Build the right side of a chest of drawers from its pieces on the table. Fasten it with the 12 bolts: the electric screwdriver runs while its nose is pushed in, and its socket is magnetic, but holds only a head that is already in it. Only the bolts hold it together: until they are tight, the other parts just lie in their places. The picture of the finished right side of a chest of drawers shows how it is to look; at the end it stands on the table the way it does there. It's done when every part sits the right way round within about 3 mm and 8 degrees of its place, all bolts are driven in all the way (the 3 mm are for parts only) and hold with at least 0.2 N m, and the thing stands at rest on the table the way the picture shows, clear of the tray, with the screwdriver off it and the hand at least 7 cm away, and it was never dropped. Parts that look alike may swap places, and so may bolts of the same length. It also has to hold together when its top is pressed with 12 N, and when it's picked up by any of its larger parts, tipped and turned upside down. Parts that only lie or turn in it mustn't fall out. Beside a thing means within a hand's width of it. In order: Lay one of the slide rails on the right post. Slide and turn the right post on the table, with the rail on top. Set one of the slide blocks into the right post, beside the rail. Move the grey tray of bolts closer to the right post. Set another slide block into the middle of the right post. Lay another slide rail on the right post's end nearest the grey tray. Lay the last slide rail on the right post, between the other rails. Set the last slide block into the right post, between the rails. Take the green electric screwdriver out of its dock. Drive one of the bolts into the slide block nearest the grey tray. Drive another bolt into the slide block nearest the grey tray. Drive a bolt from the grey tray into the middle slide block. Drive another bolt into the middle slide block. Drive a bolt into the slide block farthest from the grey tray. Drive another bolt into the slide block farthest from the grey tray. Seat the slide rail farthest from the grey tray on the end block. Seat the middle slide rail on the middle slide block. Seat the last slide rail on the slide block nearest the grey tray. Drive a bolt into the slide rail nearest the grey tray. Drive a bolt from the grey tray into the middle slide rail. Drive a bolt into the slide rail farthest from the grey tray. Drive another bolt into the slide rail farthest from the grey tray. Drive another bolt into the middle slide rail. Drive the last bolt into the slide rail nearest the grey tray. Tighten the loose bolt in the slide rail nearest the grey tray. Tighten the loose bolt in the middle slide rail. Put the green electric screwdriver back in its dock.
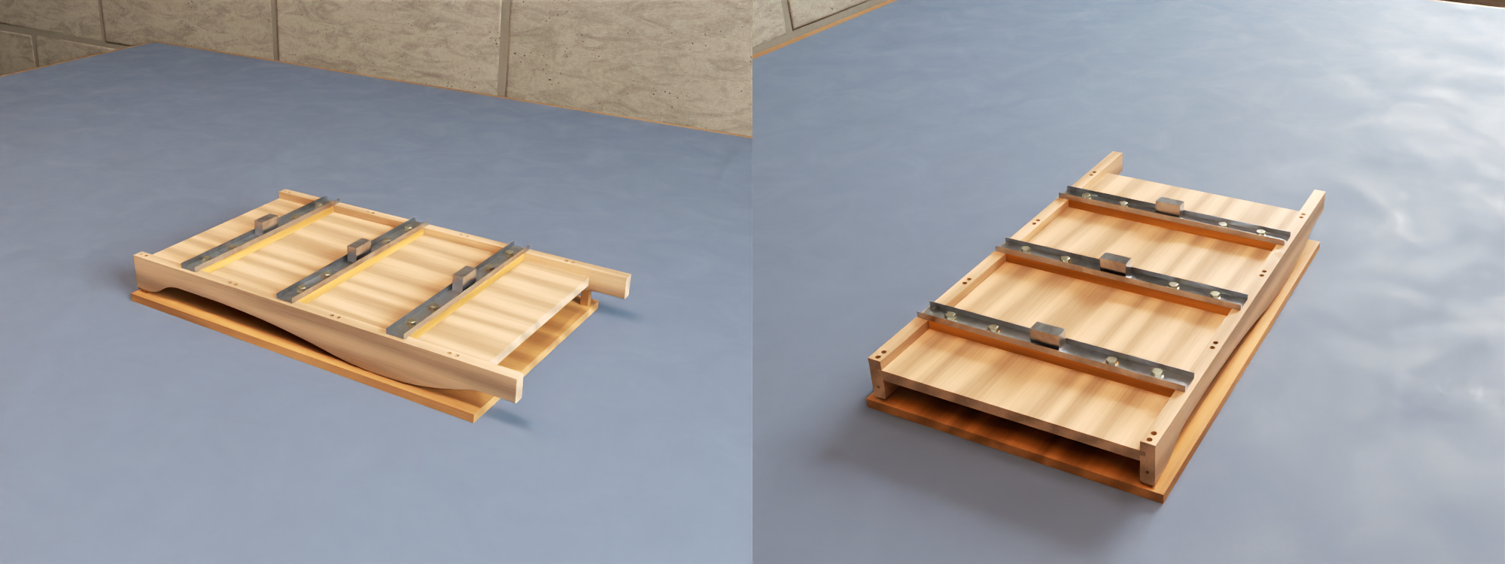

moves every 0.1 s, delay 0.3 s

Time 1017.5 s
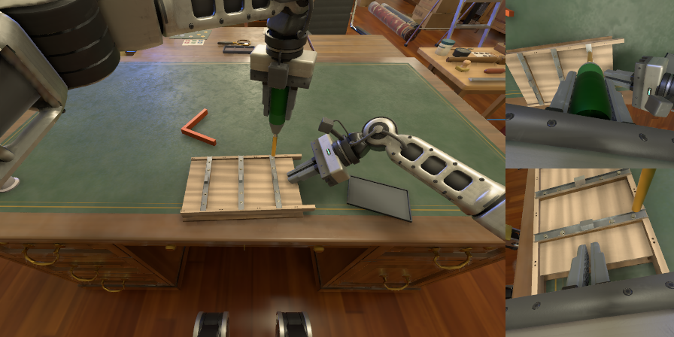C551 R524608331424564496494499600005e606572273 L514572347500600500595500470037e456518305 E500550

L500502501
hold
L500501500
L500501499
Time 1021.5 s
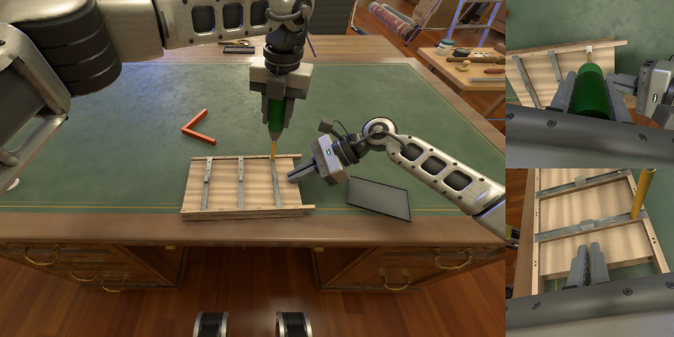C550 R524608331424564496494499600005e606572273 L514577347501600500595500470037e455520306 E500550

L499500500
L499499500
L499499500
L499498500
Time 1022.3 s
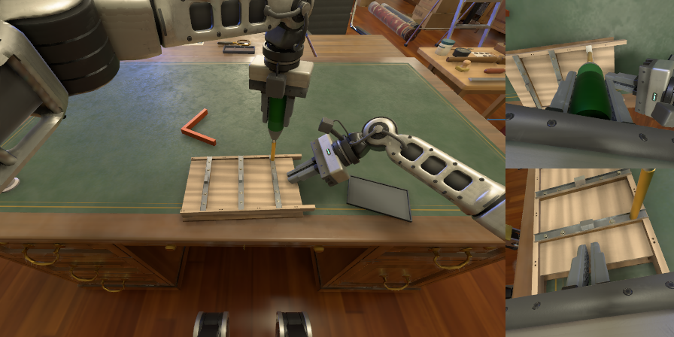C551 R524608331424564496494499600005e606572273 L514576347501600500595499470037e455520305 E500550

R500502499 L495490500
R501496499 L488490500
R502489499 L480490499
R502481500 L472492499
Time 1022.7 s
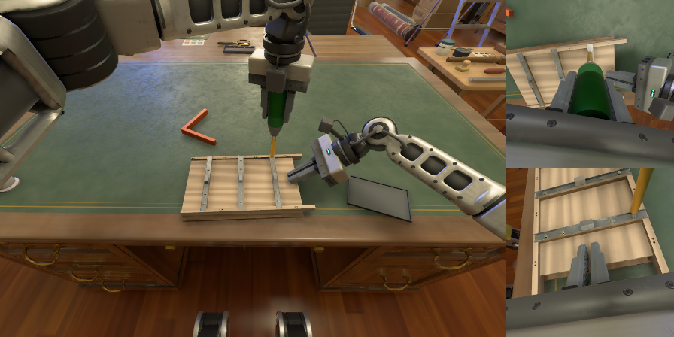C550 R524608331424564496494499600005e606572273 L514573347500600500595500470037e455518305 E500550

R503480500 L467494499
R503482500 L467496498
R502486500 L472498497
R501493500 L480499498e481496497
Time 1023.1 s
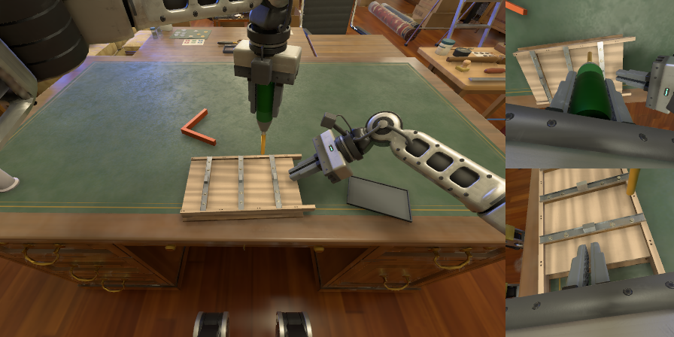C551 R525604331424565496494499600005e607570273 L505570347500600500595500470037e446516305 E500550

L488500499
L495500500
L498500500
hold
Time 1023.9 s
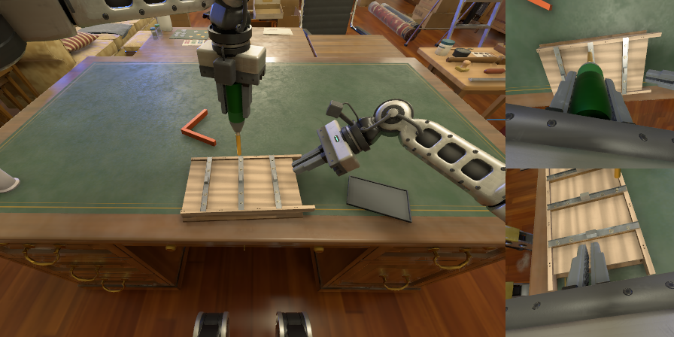C551 R526599331424565496494499600005e608568273 L492570346500600500595500470037e433515304 E500550

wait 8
L501499500
R497501500 L501501500
R493502500 L501504500
R488503500 L501508500
R486504499 L500510500
R485505498 L500508500
R485506499 L500505500
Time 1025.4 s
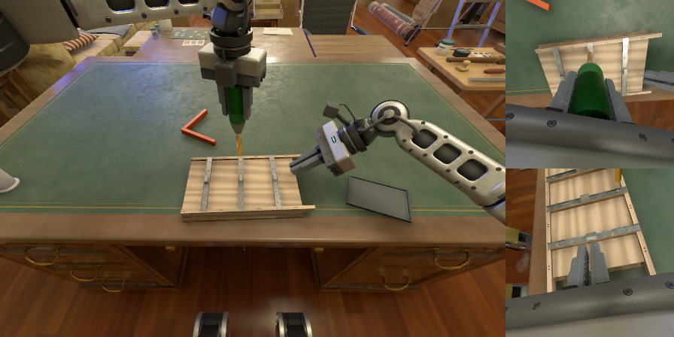C551 R524599331424565496494499600005e608569274 L492571346500600500595500470037e434515304 E500550

R484506499 L500503499
R485505500499500500500 L500502499
R485505500 L500501500
R485505500 L500501501
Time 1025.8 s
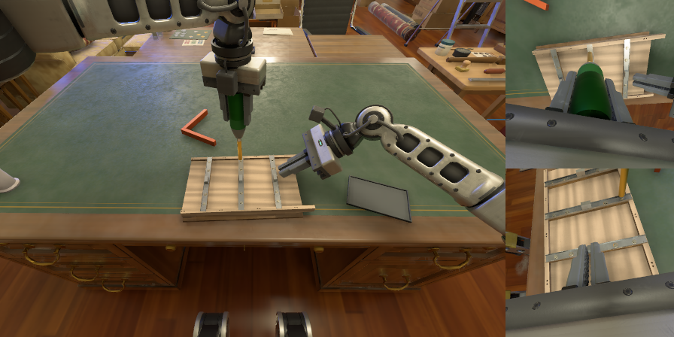C551 R517602330424565496494499600005e604571276 L492575346500600500595500470037e434517304 E500550

R485506499 L500500500
R485506499 L500500499
R485507499 L501500499
R486506500 L501501500
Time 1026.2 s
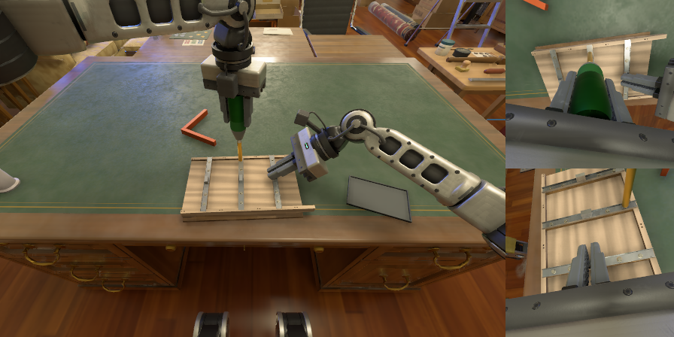C551 R511604330424565495494500600005e600573278 L492576346500600500595500470037e433518304 E500550

R489504500 L501502500
R493502500 L499502500
R496501500
L498503500
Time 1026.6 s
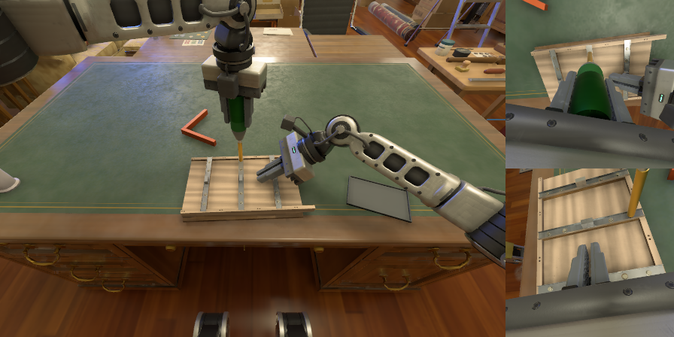C551 R504607330424565495494500600005e596575280 L493576346500600500595500470037e434518304 E500550

hold
L499503499
L500503499
L500504500
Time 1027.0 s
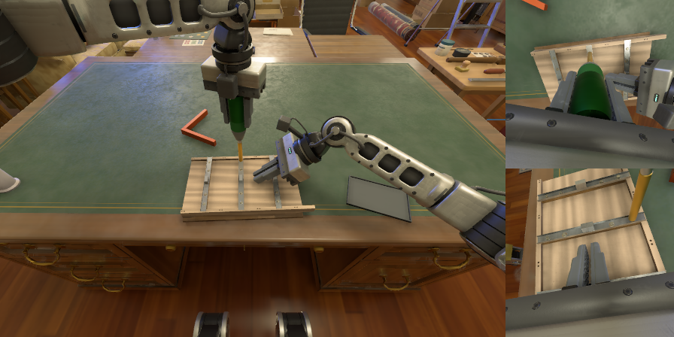C550 R503607330424565495494500600005e595575281 L492576346501600500595499470037e433518304 E500550

L500505500
L500505500
L500505499
L500505499
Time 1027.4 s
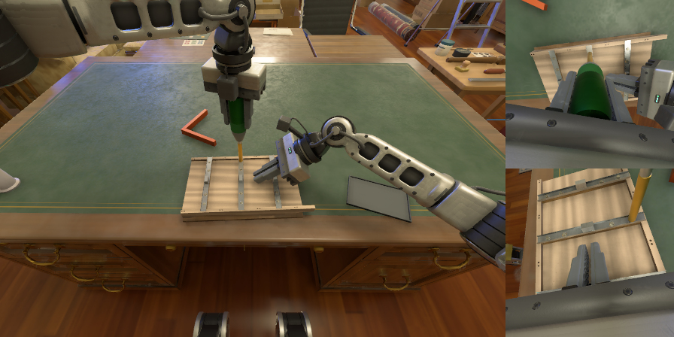C550 R503607330424565495494500600005e595575281 L492577346501600500595500470037e433518304 E500550

hold
L500505500
hold
L500504500
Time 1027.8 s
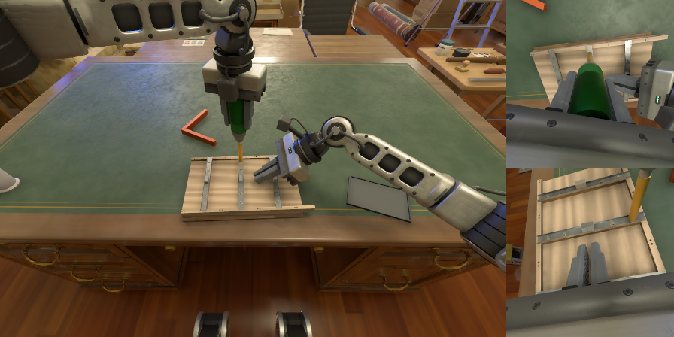C550 R503607330424565495494500600005e595575281 L493577346500600501595500470037e433519305 E500550

hold
hold
hold
hold
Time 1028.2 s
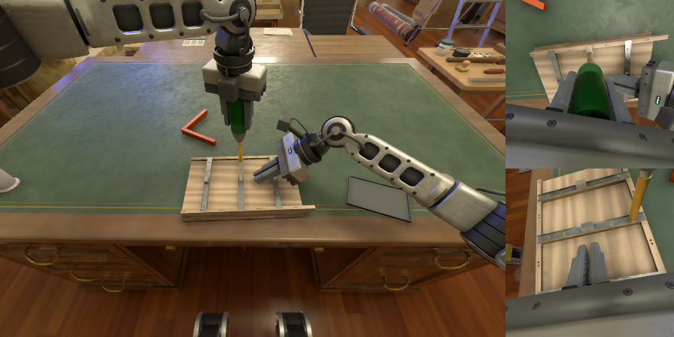C550 R503607330424565495494500600005e595575281 L493578346500600500595500470037e434519305 E500550

hold
hold
hold
hold
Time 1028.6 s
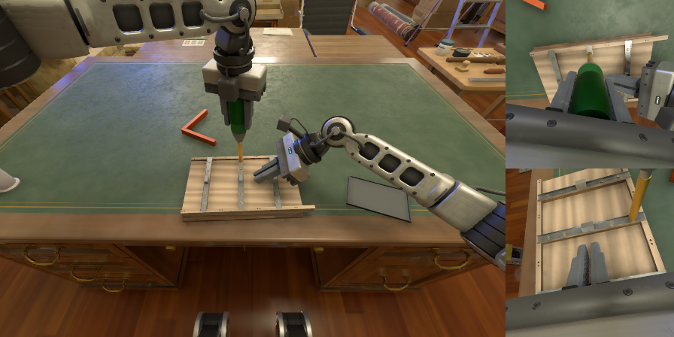C550 R503607330424565495494500600005e595575281 L493578346500600500596500471037e434519305 E500550

hold
hold
hold
hold
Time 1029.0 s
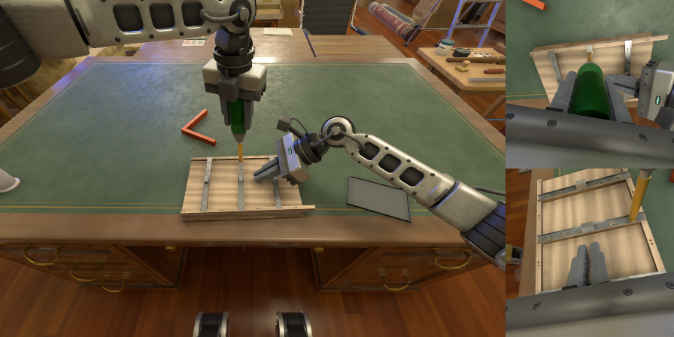C550 R503607330424565495494500600005e595575281 L493578346500600500596500470037e434519305 E500550

hold
hold
hold
hold
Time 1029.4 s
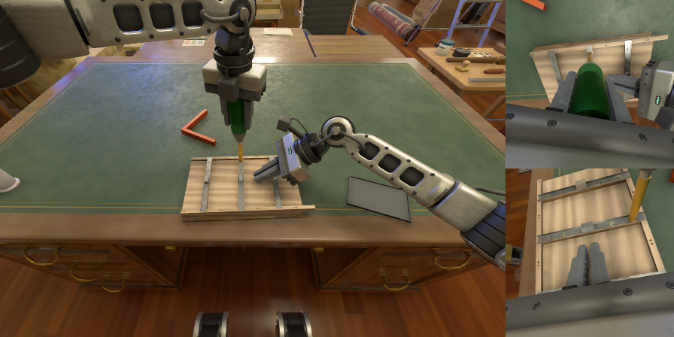C550 R503607330424565495494500600005e595575281 L493578346500600500595500470037e434519305 E500550

hold
hold
hold
hold
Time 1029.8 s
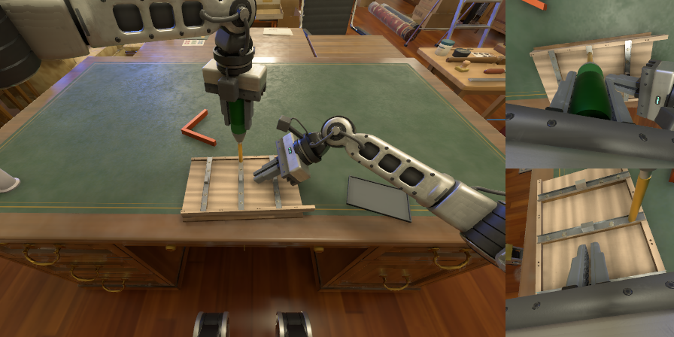C550 R503607330424565495494500600005e595575281 L493578346500600500595500470037e434519305 E500550

hold
hold
hold
hold
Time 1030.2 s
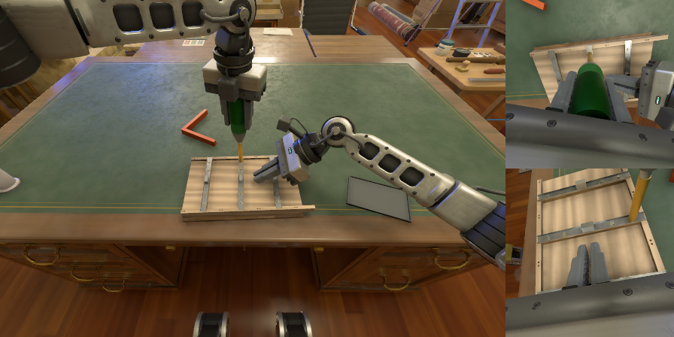C550 R503607330424565495494500600005e595575281 L493578346500600500595500470037e434519305 E500550

hold
hold
hold
hold
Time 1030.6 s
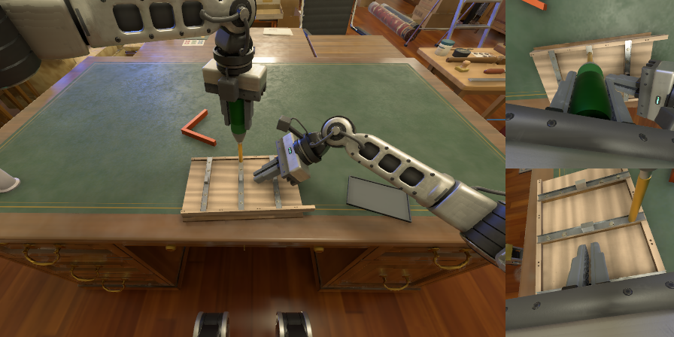C550 R503607330424565495494500600005e595575281 L493578346500600500595500470037e434519305 E500550

hold
hold
hold
hold
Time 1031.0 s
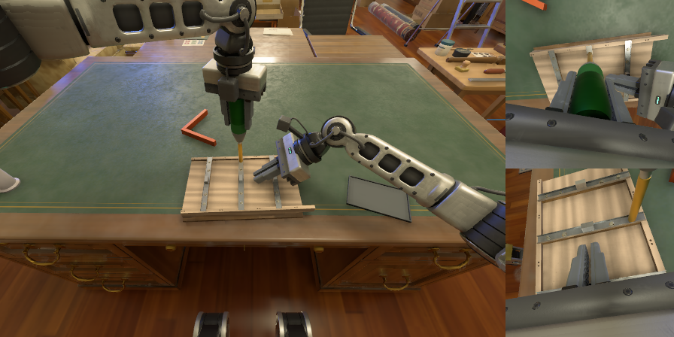C550 R503607330424565495494500600005e595575281 L493578346500600500595500470037e434519305 E500550

hold
hold
R500503501 L500502500
R500506501 L500500500
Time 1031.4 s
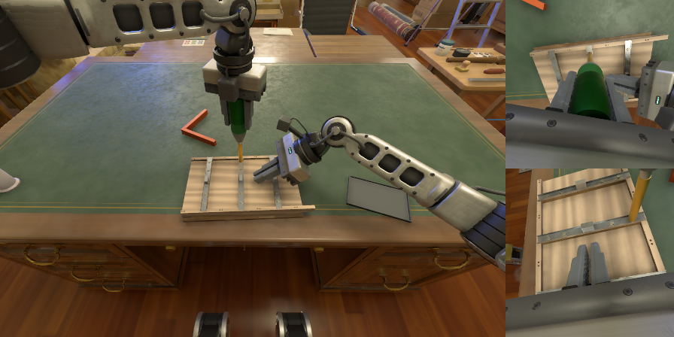C550 R503607330424565495494500600005e595575281 L493578346500600500595500470037e434519305 E500550

R500506501 L500499500
R500505500 L500499500
L500498500
L500497500
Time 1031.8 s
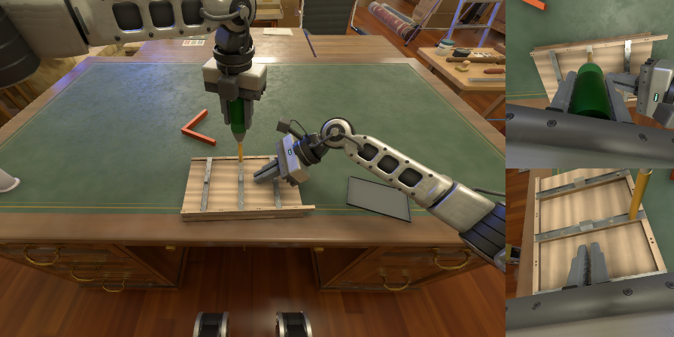C550 R503608330424565495494500600005e594576280 L493577346500600500595500470037e434518305 E500550

L501494500
L501490500
L501485500
R501502500 L499483499
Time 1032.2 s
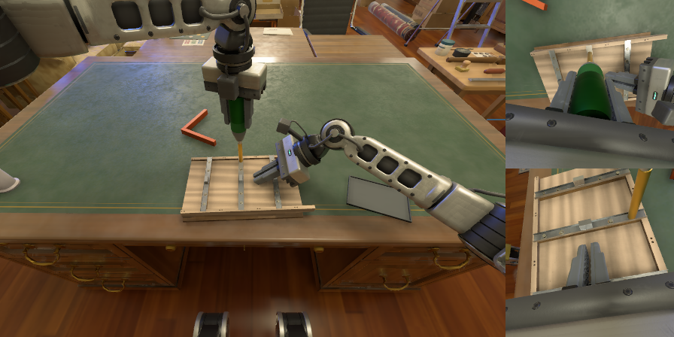C551 R503609330424564495494500600005e594576280 L493577346500600500595500470037e434518304 E500550

R501496500 L496477499
R502489499 L492471497
R504477500 L484470494
R507468500 L474474490
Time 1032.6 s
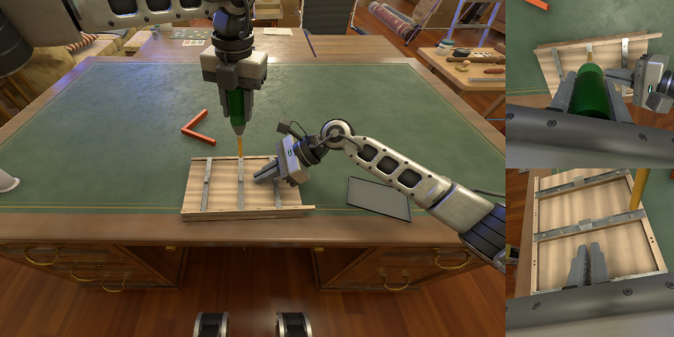C551 R503609330424565495494500600005e594576280 L492571345500600500595500470037e434516304 E500550

R510460501 L463483487
R514457501500500499500 L455491485
R518458499500500496500 L450494484
R523463496500500493500 L449494484e456499475
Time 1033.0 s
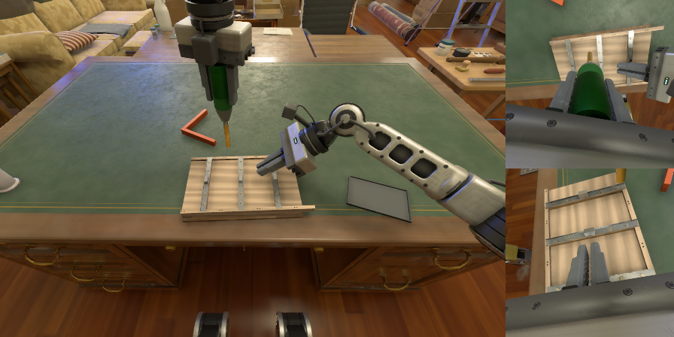C551 R505598330424565495494500600005e597572281 L484559342501600500595500470037e427510301 E500550

R530470494500500489500 L450494483
R536477493500500486500 L450494482
R539480491501501484500 L449495483
R540482490501501482500 L448497485
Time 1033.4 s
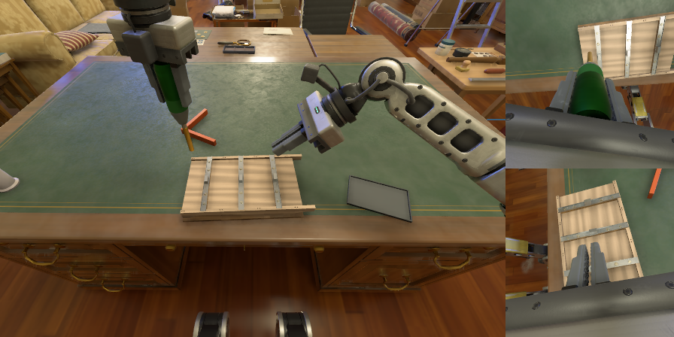C551 R515580329429570496495500600005e602563283 L462556335501600500595500470037e408509292 E500550

R540483491500500482500 L453497487
R539484493499500482500 L461498489e478505474
R539484493500501482500 L472498492
R539482492500501481500 L483498495
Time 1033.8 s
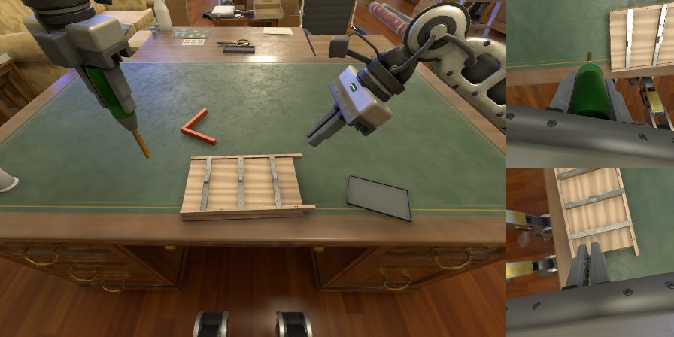C551 R534570326452587498496500600005e611550283 L438555327501600500595499470037e389513276 E500550

R539481491500500481500e508473497 L493498497
R538482491500500482500e511468493
R534484491500501484500e510470492 L500499500
R528486493500501487500e507475493
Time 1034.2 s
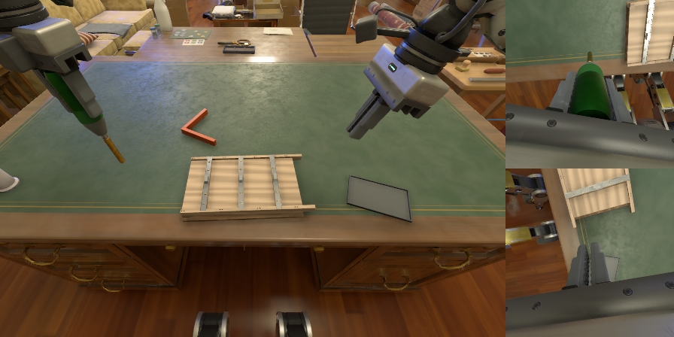C551 R549564323474597499498500600005e613543282 L430555325501600500595499470037e385514270 E500550

R520490495500500490500
R513495496500500493500e503488496
R506499498 Le500502499
R502499499e501497499
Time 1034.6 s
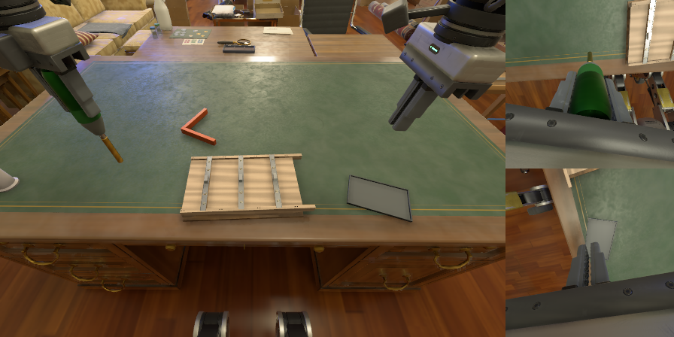C551 R562557320495600500499500600005e617531279 L429555325500600500595500470037e385515270 E500550

Le500502500
Re500497499
hold
hold
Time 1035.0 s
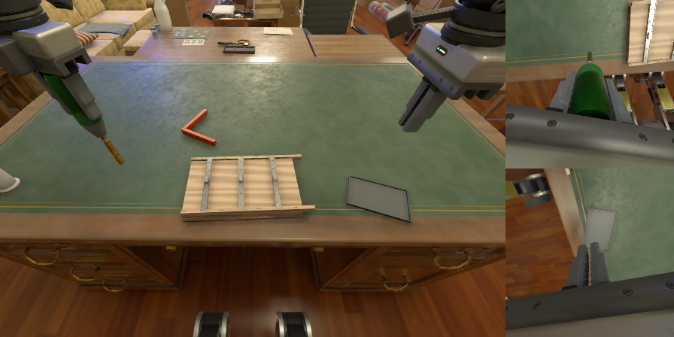C551 R565557319500600500499500600005e618530278 L429556324500600500595500470037e384515269 E500550

R500500500
hold
hold
hold
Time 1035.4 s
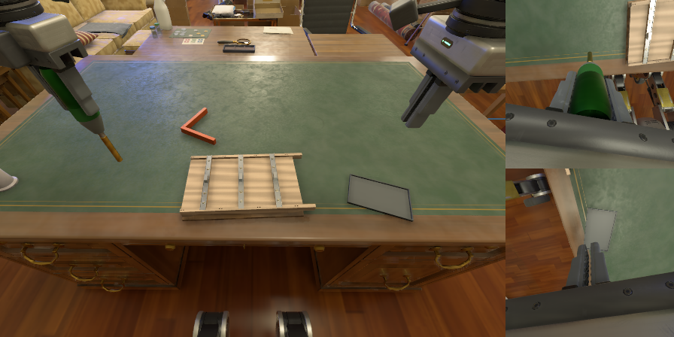C551 R565555319500600500499500600005e618527278 L429553325500600500595500470037e385514270 E500550

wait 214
B505500500
B518500500
B533500500
B542500500
B539500500
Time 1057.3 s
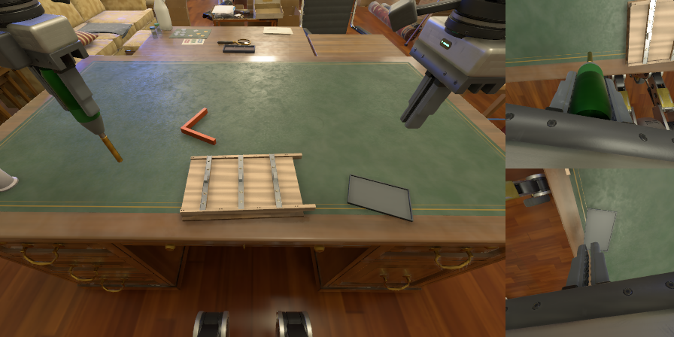C550 R565555319500600500499500600005e618527278 L429553325500600500595500470037e385514270 E500550

B527500500
hold
hold
hold
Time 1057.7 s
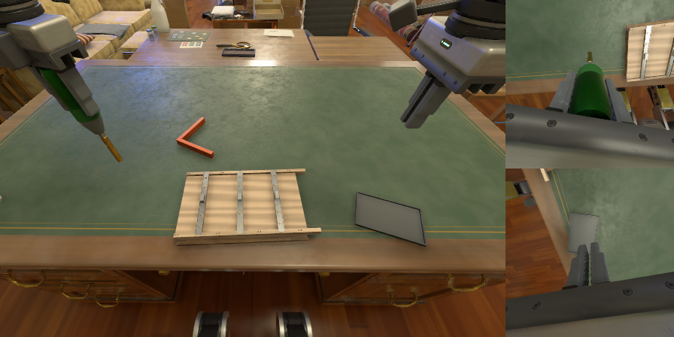C551 R565555319500600500499500600005e618527277 L429554324500600500595500470037e385514269 E500550

hold
hold
hold
hold
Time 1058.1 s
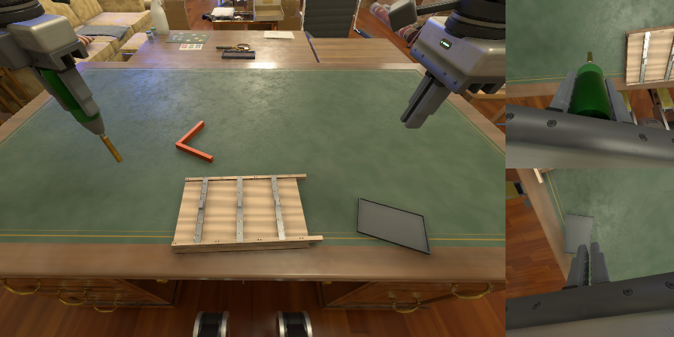C550 R565555319500600500499500600005e618527278 L429554325500600500595500470037e385514270 E500550

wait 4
E501500
E513500
E538500
E570500
E593500
